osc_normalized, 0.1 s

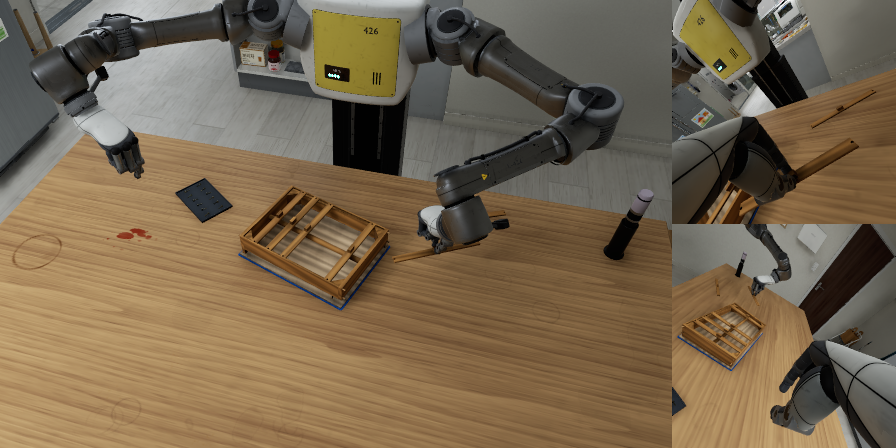R 597 -379 1053, 1 1 -100, 35 94 1, 10, tips 15 32 134, 16 70 135, 7 47 80, -11 44 71. L 497 280 884, -4 -1 -100, 84 54 -4, 0, tips 17 -39 134, 18 -57 135, 7 -48 67, -11 -46 60. Base. Camera 1333 275 1816, -66 -18 -73, -26 97 -1

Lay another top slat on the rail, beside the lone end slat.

[-0.002, 0.000, 0.001, 0.000, 0.000, 0.000, 0.80, 0.000, 0.000, 0.000, 0.000, 0.000, 0.000, 0.000, 0.000, 0.000, 0.000, 0.000, 0.000, 0.006, -0.145, -0.006, -0.005, 0.005, 0.110, 0.99, 0.000, 0.000, 0.000, 0.000, 0.000, 0.000, 0.000, 0.000, 0.000, 0.000, 0.000, 0.000, 0.000, 0.000, 0.000]
